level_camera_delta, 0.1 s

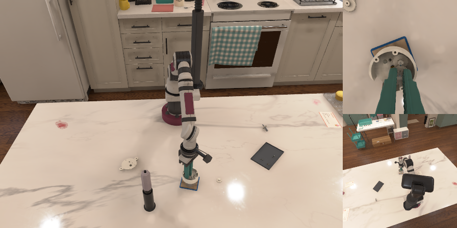R 53 901 675, 0 100 -1, -63 -1 -77, 9. Camera 964, -1 64 77, 100 2 0

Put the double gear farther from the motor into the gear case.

R500500500500500500514
